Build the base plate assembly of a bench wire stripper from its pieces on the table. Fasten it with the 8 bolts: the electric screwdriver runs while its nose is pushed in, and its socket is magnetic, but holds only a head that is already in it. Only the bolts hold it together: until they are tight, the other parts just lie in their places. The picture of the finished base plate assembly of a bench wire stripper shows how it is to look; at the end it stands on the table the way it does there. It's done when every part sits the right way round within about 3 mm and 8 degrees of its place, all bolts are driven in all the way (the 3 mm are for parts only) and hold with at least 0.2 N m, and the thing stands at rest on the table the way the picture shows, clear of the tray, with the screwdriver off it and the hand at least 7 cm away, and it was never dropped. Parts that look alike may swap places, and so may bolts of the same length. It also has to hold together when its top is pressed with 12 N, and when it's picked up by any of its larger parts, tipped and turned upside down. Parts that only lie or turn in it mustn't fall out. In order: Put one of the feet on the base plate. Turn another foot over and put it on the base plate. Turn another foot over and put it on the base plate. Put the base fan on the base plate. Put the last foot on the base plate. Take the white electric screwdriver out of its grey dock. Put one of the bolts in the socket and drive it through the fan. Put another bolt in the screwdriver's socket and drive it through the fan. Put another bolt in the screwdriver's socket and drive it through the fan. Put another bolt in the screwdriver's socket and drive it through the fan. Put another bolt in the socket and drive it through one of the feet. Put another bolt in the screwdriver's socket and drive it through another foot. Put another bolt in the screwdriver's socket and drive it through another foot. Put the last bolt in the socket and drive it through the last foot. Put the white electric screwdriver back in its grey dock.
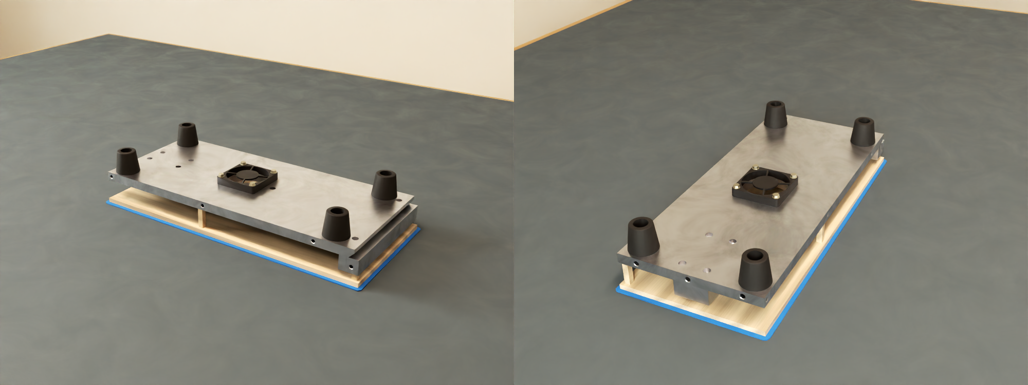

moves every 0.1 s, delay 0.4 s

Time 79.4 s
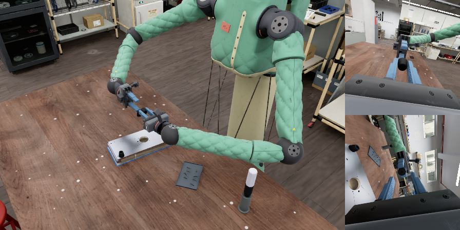C538 R455710534562500421500400500044e439693702 L463710524439504579579506561025e622721471

R484516551515499513500e497457531 L511518516462513509500
R485517552515500513500 L511518515463515508500
R484518550515500513500 L511518515465518507500
R485519549516499512500 L512518515466521506500e470480489
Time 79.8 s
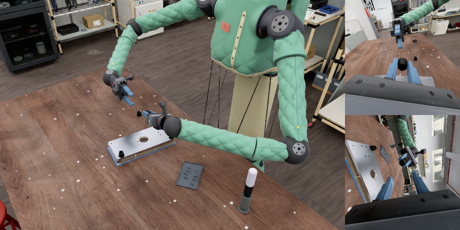C538 R446714551561514422509401489062e438682716 L467717528442529576579540546025e623713464

R485518549516499512500 L512516514466523504500
R486516549516499513500 L511514513467525502500
R487515550515499513500 L511513513470526500500
R486516551515499513500 L511514513471528499500
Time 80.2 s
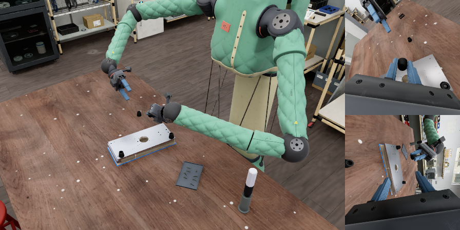C538 R439721573556541428527409468068e439664731 L471725535451560563577563499025e616703457

R483516552516499513500 L512514513472530497500
R481516550516499512500 L512513513474531495500e449478504
R483515550516500512500 L512514512476530493500
R485514551516500513500 L511514511479529491500
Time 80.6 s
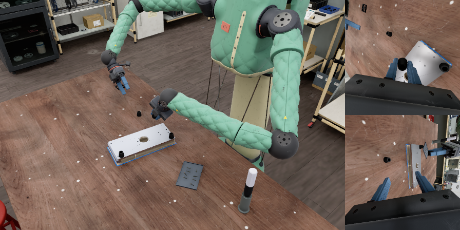C538 R432730594546566441542425450068e443653742 L475732541468584543564553444025e602694454

R485514552516499513500 L510514509484524491500
R484514550516499512500 L508512506489517493500
R484514551517499512500 L506510504494510496500
R485513548516499512500 L503505502497504499500
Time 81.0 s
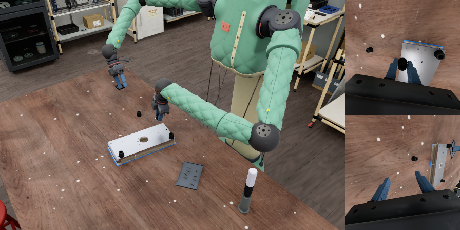C538 R424737616533584458554447435068e448646751 L480739547487598517531520407025e583685455

R485515544514499512500
R486518539512499510500 L501499500
R490519530510500507500 L501499500501500500500
R495517519507500505500
